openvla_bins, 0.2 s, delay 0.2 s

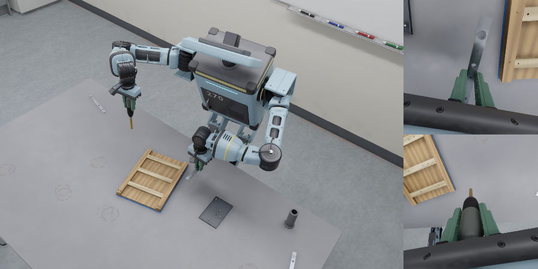R -343 -134 1769, -6 71 70, -87 -38 31, 31. L -14 156 1799, -7 71 70, -78 -47 41, 15. Base. Camera 2212, 7 -71 -70

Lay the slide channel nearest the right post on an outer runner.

128 128 128 128 128 128 0 128 128 128 128 128 128 0 130 107 125
